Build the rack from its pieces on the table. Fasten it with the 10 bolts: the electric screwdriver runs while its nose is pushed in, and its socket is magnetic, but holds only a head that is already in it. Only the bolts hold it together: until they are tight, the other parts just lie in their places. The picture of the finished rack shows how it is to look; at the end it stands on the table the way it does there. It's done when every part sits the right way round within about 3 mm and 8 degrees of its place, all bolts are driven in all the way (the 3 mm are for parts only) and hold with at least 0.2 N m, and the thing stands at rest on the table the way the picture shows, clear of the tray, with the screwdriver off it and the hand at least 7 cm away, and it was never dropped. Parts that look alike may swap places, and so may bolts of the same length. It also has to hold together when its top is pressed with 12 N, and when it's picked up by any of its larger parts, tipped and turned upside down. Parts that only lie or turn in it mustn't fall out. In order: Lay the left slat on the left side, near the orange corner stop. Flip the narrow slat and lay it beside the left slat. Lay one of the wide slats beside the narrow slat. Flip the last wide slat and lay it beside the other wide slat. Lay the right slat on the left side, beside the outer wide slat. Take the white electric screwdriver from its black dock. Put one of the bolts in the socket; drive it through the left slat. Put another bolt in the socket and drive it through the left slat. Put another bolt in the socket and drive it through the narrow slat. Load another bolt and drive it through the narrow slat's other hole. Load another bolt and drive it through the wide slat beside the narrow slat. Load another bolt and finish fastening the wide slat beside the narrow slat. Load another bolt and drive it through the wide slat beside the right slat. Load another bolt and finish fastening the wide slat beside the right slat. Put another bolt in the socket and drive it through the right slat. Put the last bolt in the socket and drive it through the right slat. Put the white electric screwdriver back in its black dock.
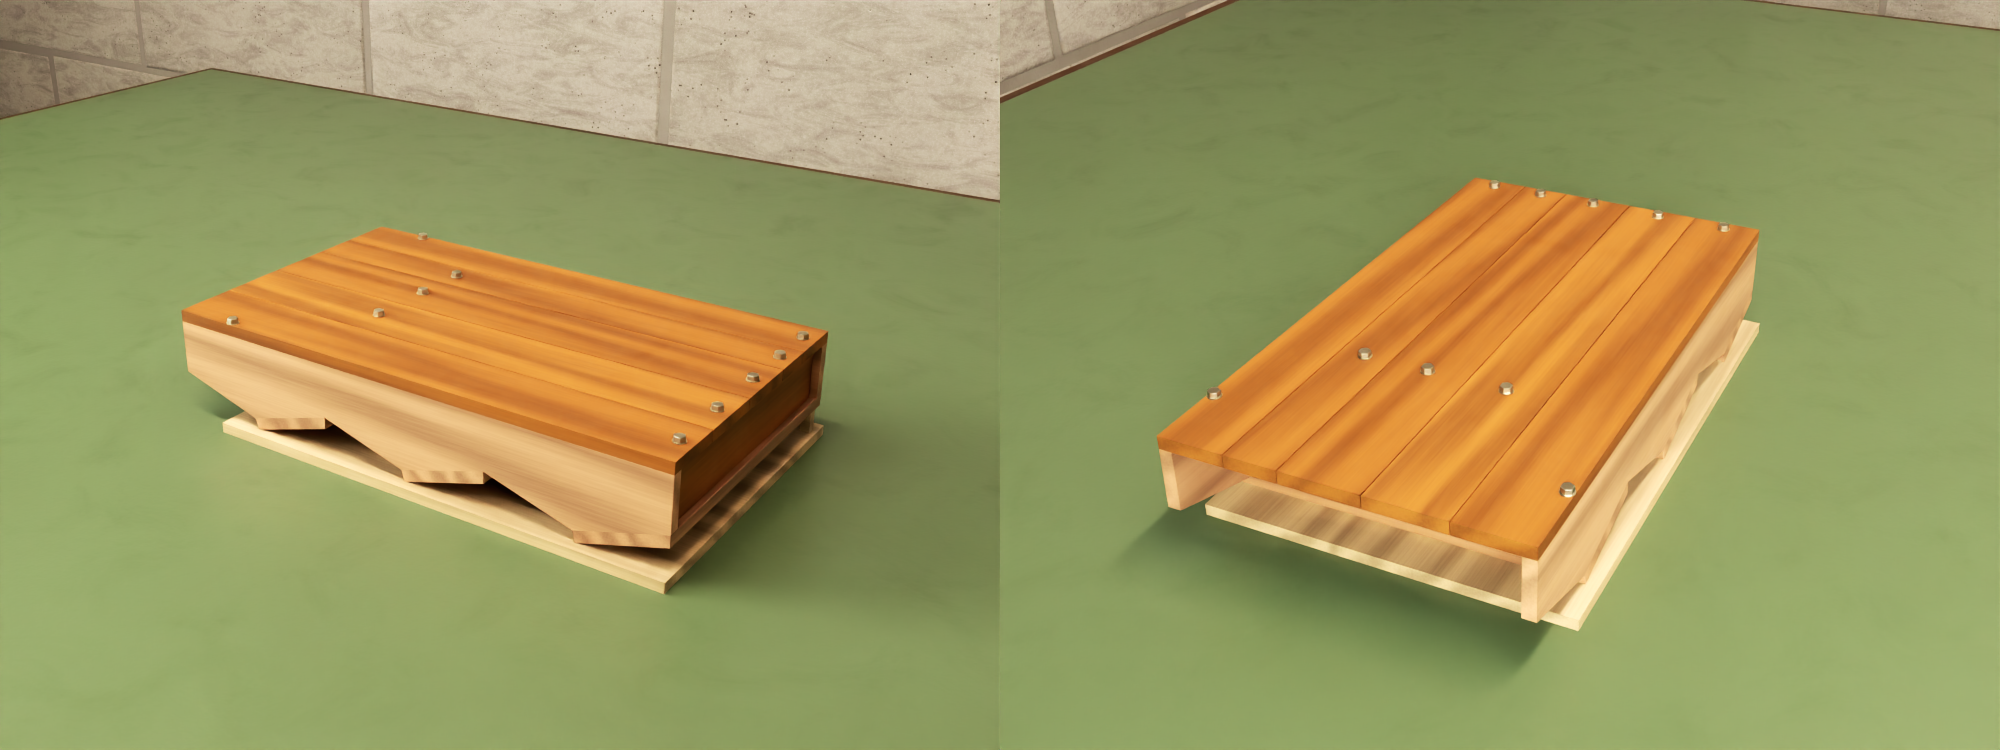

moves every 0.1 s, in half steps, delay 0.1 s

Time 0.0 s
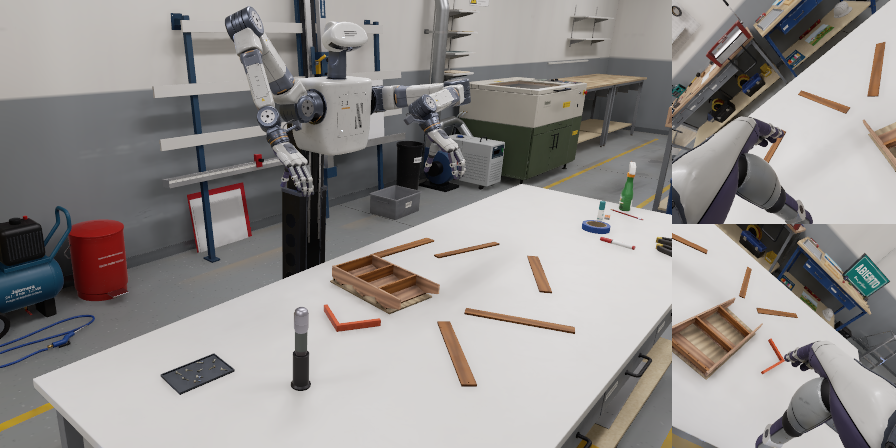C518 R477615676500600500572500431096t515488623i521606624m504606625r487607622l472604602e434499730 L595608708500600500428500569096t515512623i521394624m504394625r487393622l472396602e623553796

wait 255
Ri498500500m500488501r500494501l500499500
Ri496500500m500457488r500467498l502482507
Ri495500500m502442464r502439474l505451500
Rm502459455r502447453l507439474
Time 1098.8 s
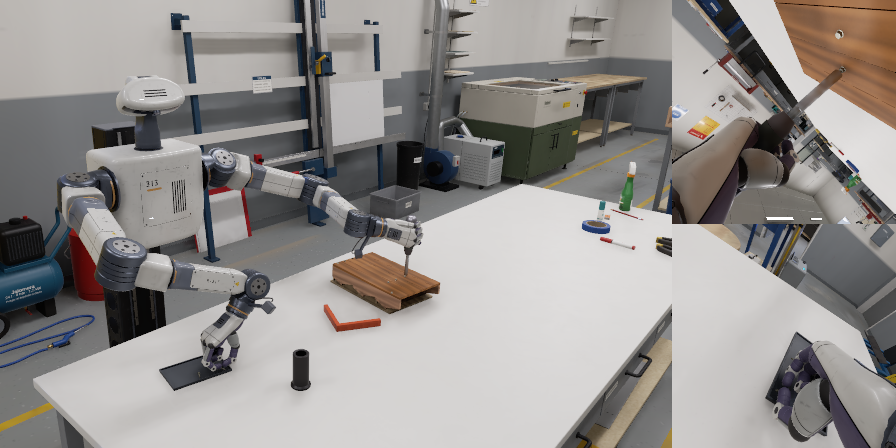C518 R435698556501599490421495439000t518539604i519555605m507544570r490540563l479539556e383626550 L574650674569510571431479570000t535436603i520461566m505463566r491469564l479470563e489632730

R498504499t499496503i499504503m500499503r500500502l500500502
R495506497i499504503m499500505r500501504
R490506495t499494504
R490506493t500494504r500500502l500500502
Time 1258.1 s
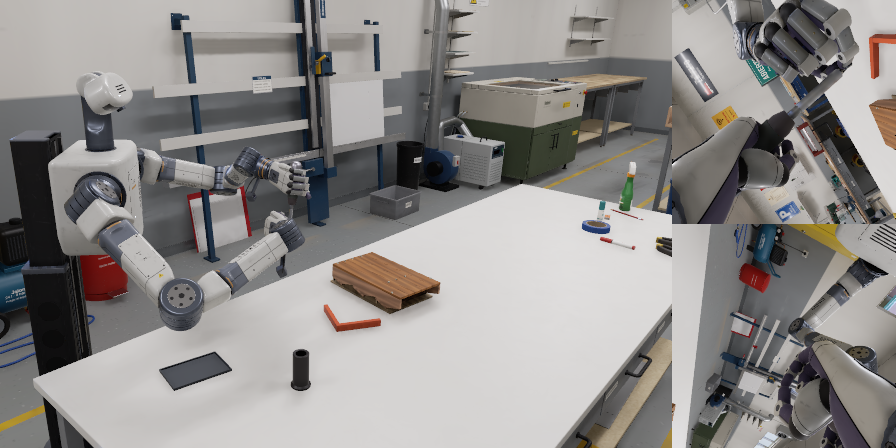C518 R473640648547525585412500548000t518541606i519554607m507544565r490542558l479541553e416648545 L490610655597520512489494599000t535436603i520461566m505463566r491468564l478470563e412628741

L500502494499514498500
L502502491498524499500
L501502489497534497500
L500502485496540495500
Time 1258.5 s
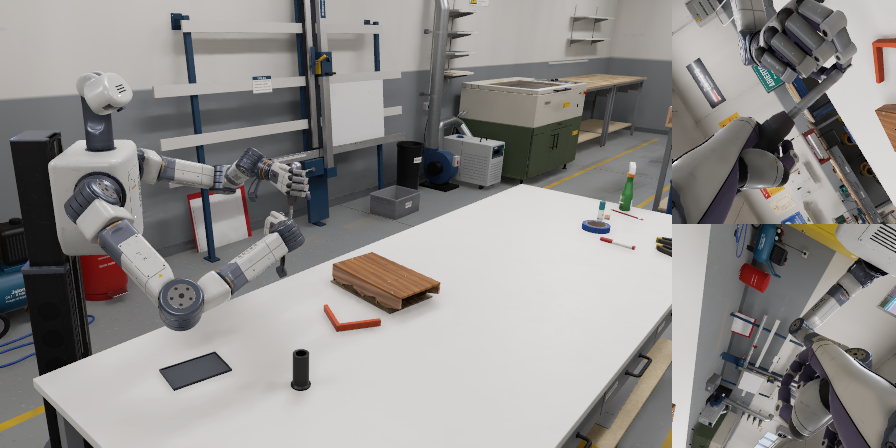C518 R473640648547525585412500548000t518541606i519554607m507544565r490542558l479541553e416648545 L491610653598519503497495600000t535436603i520461566m505463566r491468564l478470563e410628744

L499500482496542495500
L499500482497538497500
L500498485497528497500e498434521
L500498494
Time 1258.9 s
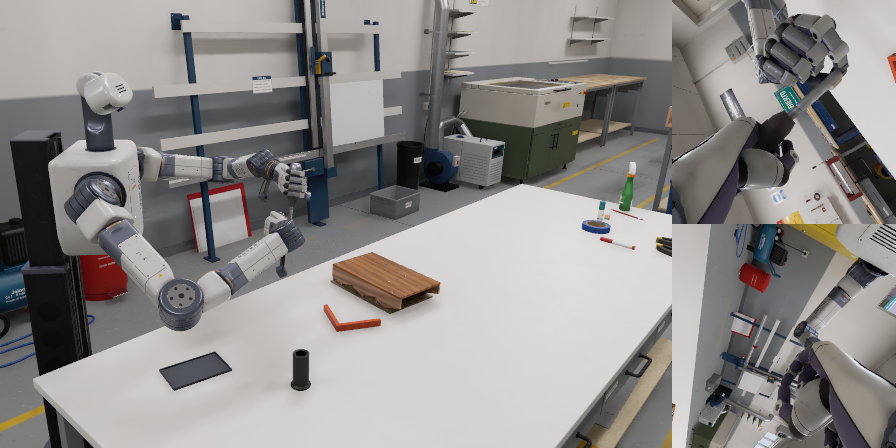C518 R473640648547525585412500548000t518541605i519554607m507544566r490542558l479541553e416648545 L491610649596515477523497597000t535436603i520461566m505463566r491468564l478470563e408619750

L501498502500498500500
L500502508501484504500
L500502515502470506500
L499502517504462507500
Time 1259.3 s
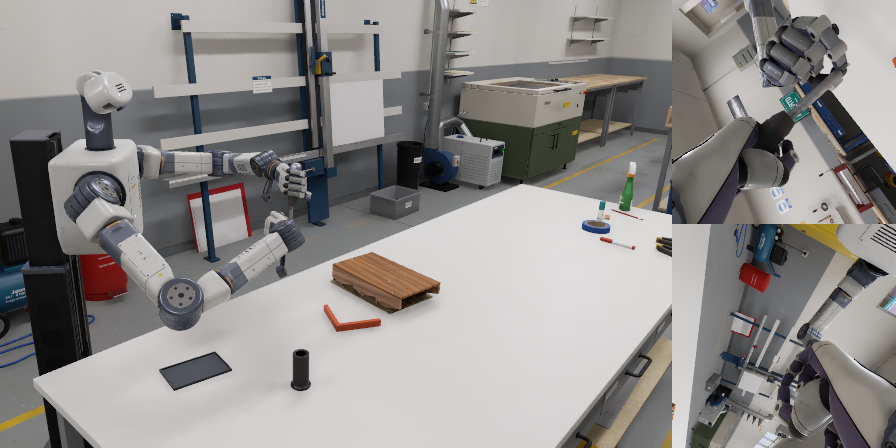C518 R473640648547525585412500548000t518541606i519554607m507544566r490542558l479541553e416648545 L491610649596514475525497597000t535436603i520461566m505463566r491468564l478470563e408617751

L497502518504458507500r499490491
L494500516504458505500
L494502516504458505500
L494502516504458507500
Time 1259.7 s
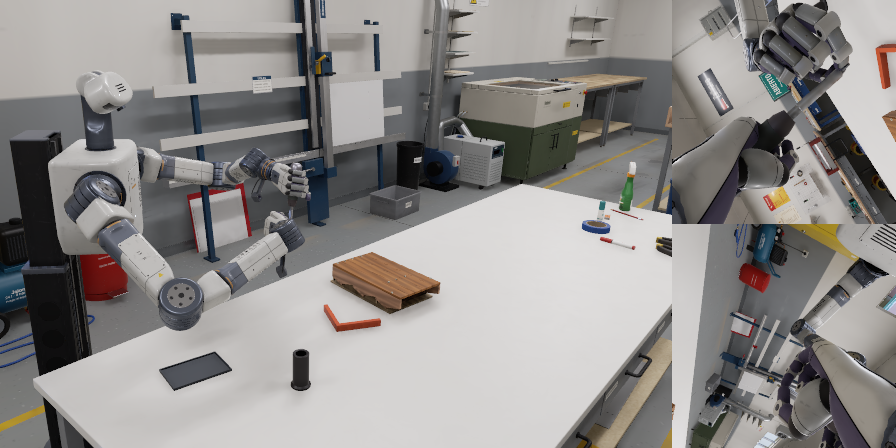C518 R473640648547525585412500548000t518541606i519554607m507544566r490542558l479541553e416648545 L491611653598519501500496600000t535436603i520461566m505463566r491469564l478470563e410626745

L494502516504456507500
L492500515504456507500r498490492
L492500515504458507500
L490500515504458507500
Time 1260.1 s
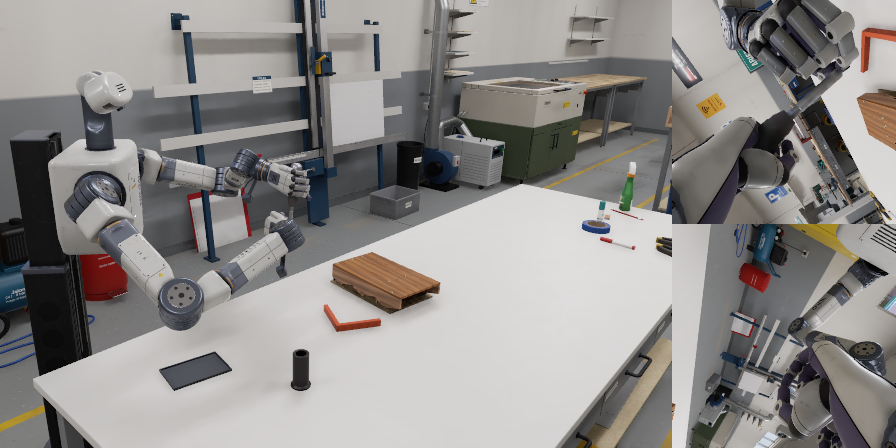C518 R473640648547525585412500548000t518541606i519554607m507544566r490542558l479541553e416648545 L490611657593522528473493596000t535436603i520461566m505463566r491469564l478470563e414629737

L487500514504458507500
L487500512504458507500
L486498510504458507500
L486498510504458507500
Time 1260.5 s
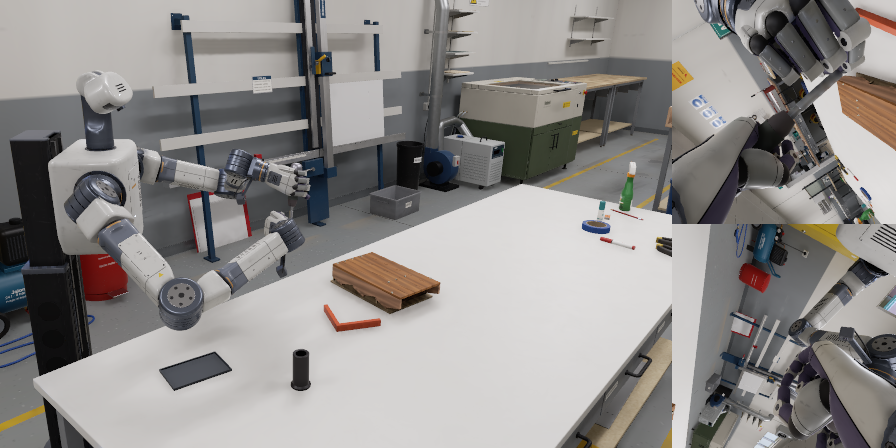C518 R473640648547525585412500548000t518541606i519554607m507544566r490542558l479541553e416648545 L487612661581525553448489585000t535436603i520461566m505463566r491468564l478470563e419627728

L486498508504458507500
L484500509504458507500
L483500507504458507500
L487498504504468505500
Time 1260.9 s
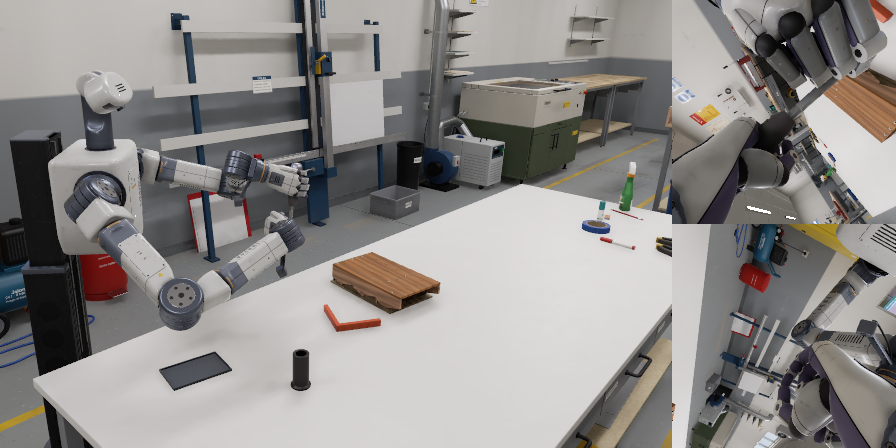C518 R473640648547525585412500548000t518541605i519554607m507544566r490542558l479541553e416648545 L484612664562527574428484567000t535436603i520461566m505463566r491468564l478470563e423624717

hold
hold
hold
hold
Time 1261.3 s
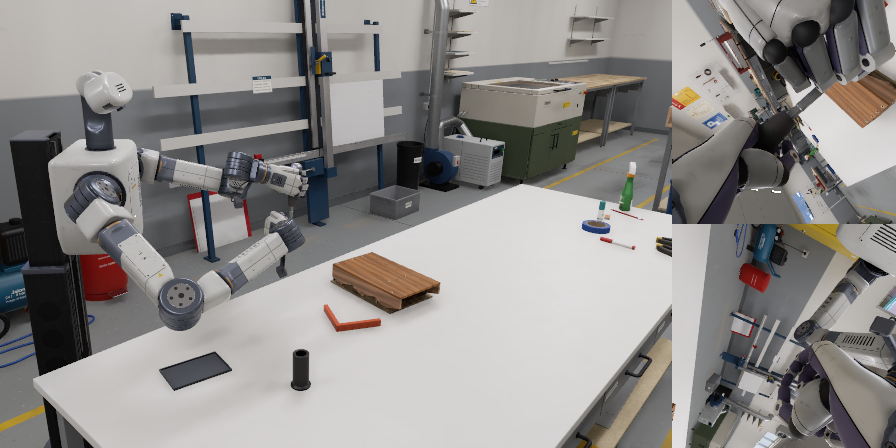C518 R473640648547525585412500548000t518541605i519554607m507544566r490542558l479541553e416648545 L482612665551527582419481556000t535436603i520461566m505463566r491468564l478470563e424623712

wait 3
Ri500498500m500500501r500499501 L498500501
Rt500501500l500500501 Ll500488486
Ri500499500
Rm500500502r500500501
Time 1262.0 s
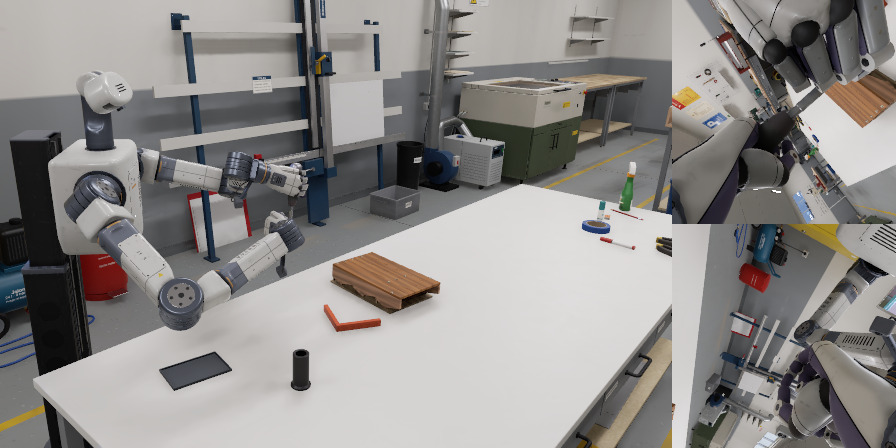C518 R473640648547525585412500548000t518541606i519553607m507544566r490542559l479541553e416648545 L482612665551527582419481556000t535436603i520461566m505463566r491468564l479470563e424623712

Rt499500500r500500501l500499501 Lr499490491
R500502500r500500502 Ll499489485
R500506500m500500501l501499501
R499514498
R498522499t500501500m500500501l500500501
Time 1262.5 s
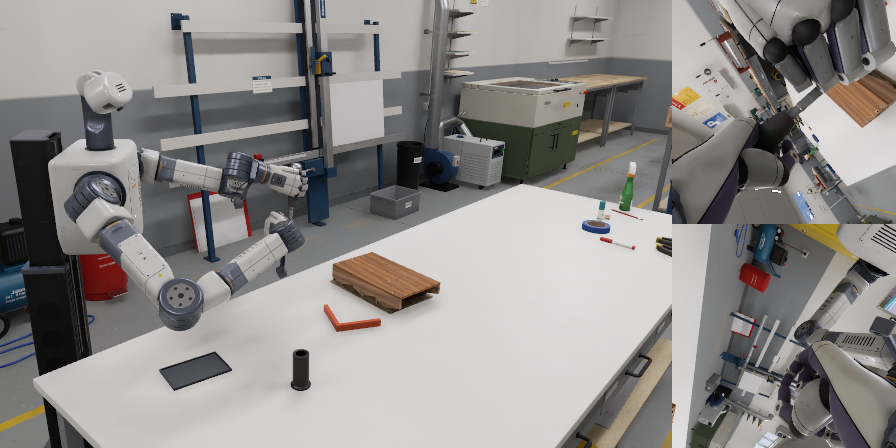C518 R473640648547524585412500548000t518541606i519554608m507544568r490541561l479540555e416648545 L482612665551526582419481556000t535436603i520461566m505462566r491468564l479470563e424623712

R497528497
R497530497m499500501 Lm499492494
R497522497r500499501
Ri500499500m500500501
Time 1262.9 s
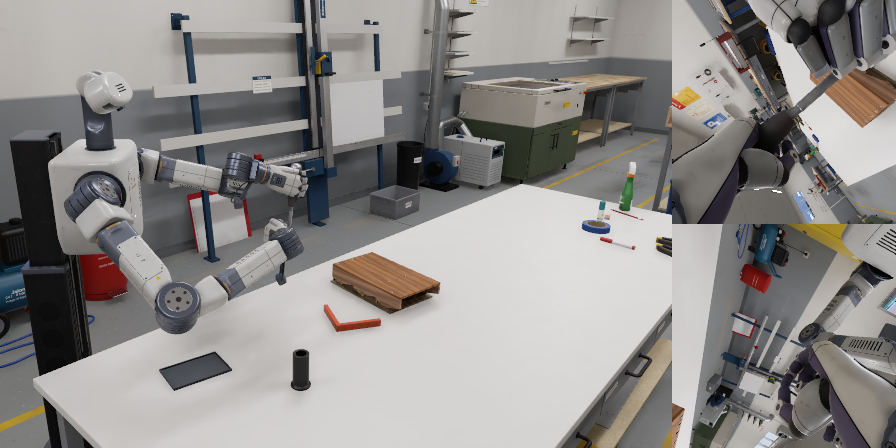C518 R473646647547525585412500548000t518542606i519553607m506543569r490541562l478540556e414650544 L482612665551526582419481556000t535436603i520461566m505463566r491468564l479470563e424623712

R498502501
R500498500 Ll499489485
hold
R500498500i500499499
hold
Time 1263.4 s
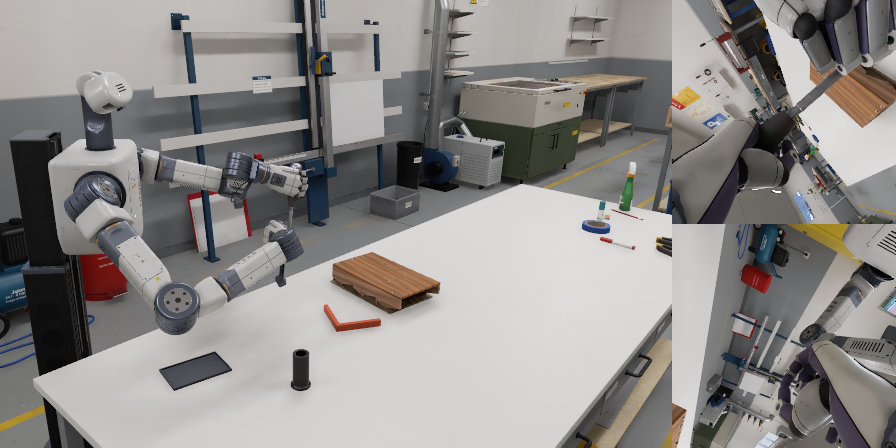C518 R473646647547525585412500548000t518542606i519553608m507543570r490541562l478540556e413650545 L482612665551526582419481556000t535436603i520461566m505463566r491468564l478470563e424623712

hold
Ri500499500
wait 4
Lm500492494
hold
Lr498490491
hold
hold
hold
Ll499489484
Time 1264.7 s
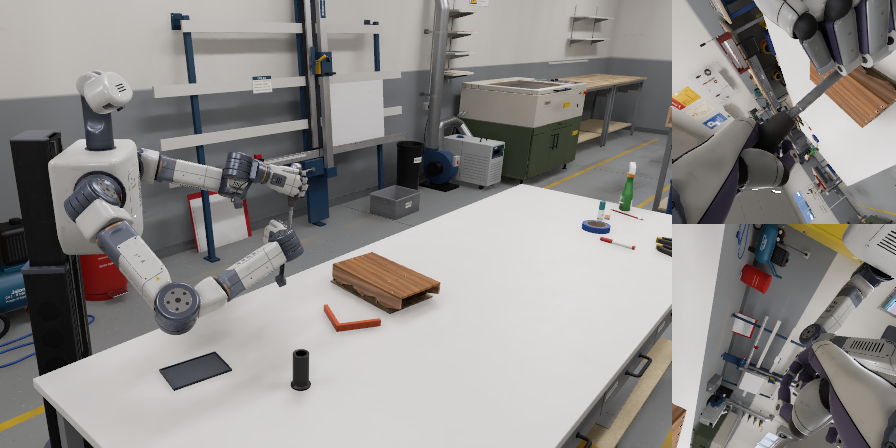C518 R473646647547525585412500548000t518541606i519553608m507543570r490541562l478540556e413650545 L482612665551526582419481556000t535436603i520461566m506462566r491468564l478470563e424623712

hold
hold
hold
hold
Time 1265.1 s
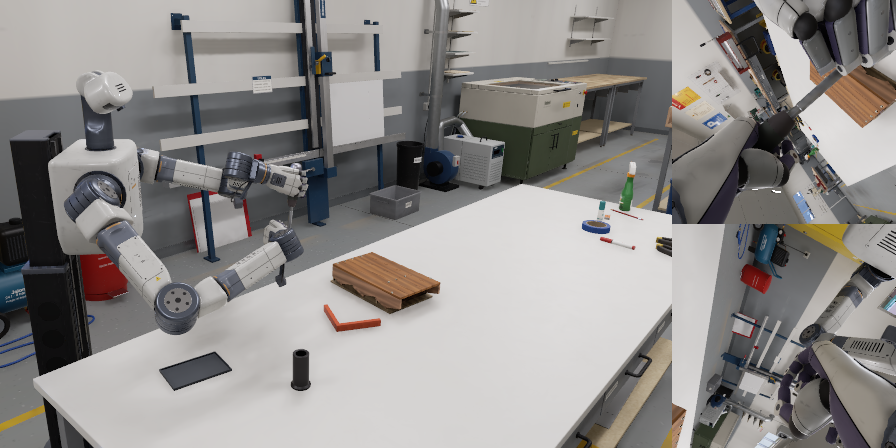C518 R473646647547525585412500548000t518541606i519553608m507543570r490541562l478540556e413650545 L482612665551526582419481556000t535436603i520461566m506463566r491469564l478470563e424623712

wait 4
Lr499490492
hold
hold
B501501500
B503503499
B505504499
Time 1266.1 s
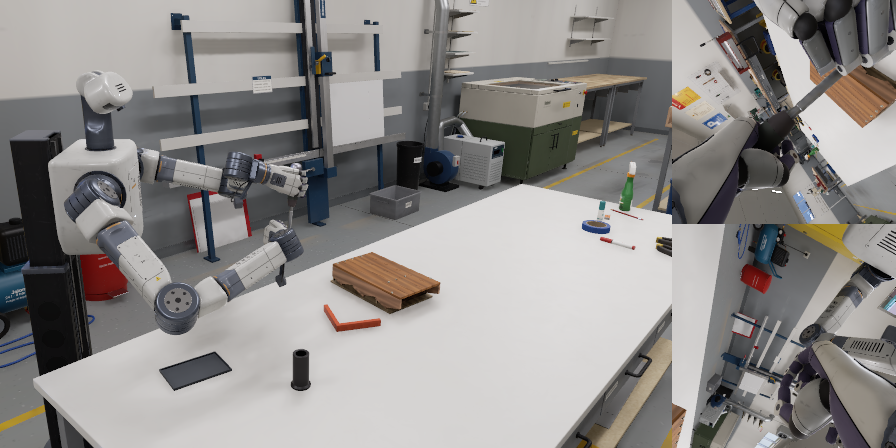C518 R473646647547525585412500548000t518541606i519553608m507543570r490541562l478540556e414650545 L482612665551526582419481556000t535436603i520461566m506463566r491468564l478470563e425623712

B506504499
B506505499
B506506498
B507506498
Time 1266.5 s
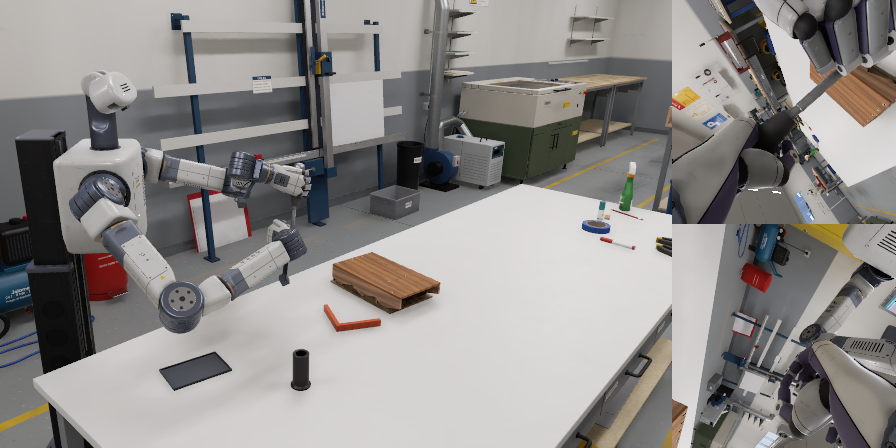C518 R475646649547525585413500549000t518541606i519553608m507543570r490541562l478540556e415650546 L485612667551526582420481556000t535436603i520461566m506463566r491468564l478470563e427623714

Lm499492495 B508506498
B509507498
B508507498
B508507498
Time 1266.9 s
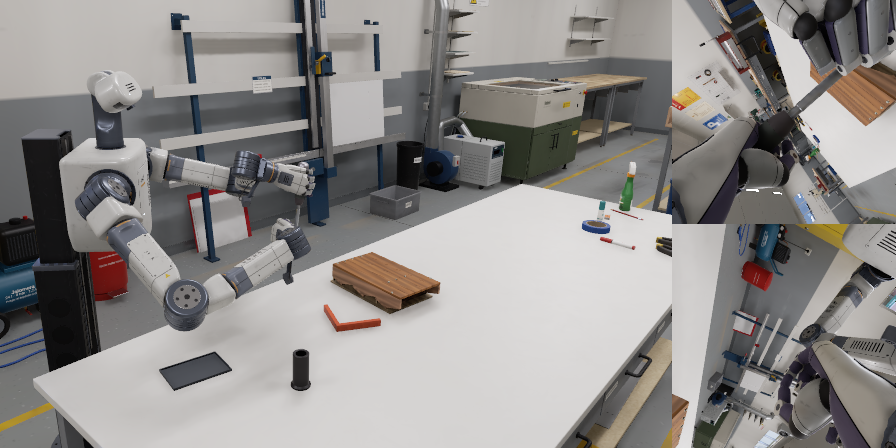C518 R479646652548525584413500549000t518541606i519553608m507543570r490541562l478540556e418650550 L488612669551526582420481557000t535436603i520461566m505462566r491468564l478470563e431623717

B508506498
B508506498
B506506498
Lm500492494 B505505498
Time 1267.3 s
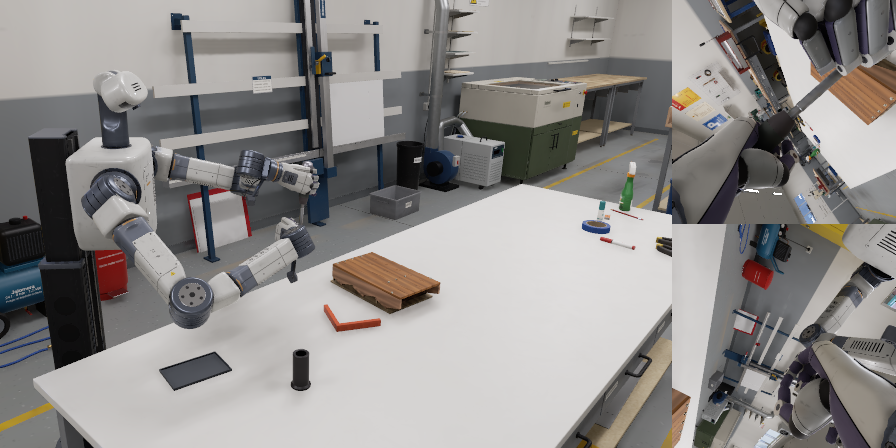C518 R481646653548525584413500550000t518541606i519553608m507543570r490541562l478540556e420650552 L491612671552526581420481557000t535436603i520461566m505462566r491468564l478470563e433623719

B505504499
B504503500
hold
B501501499
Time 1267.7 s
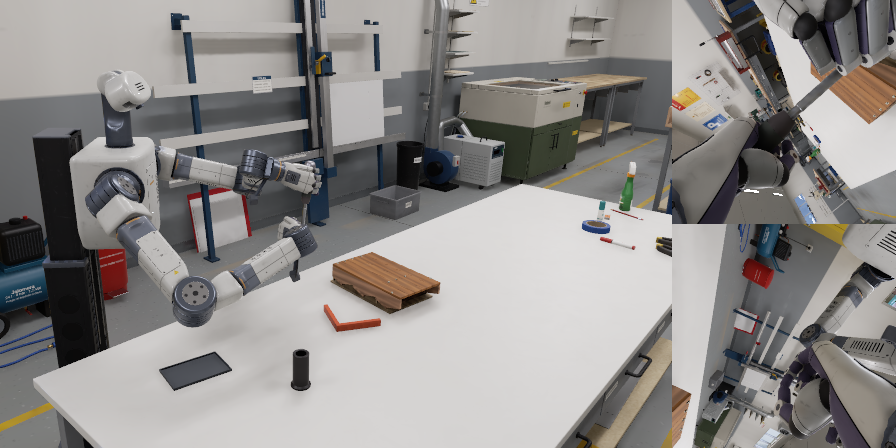C518 R483646655548525584413500550000t518541606i519553608m507543570r490541562l478540556e422650553 L492612672552526581420481557000t535436603i520461566m506463566r491468564l478470563e435623721

hold
hold
hold
hold
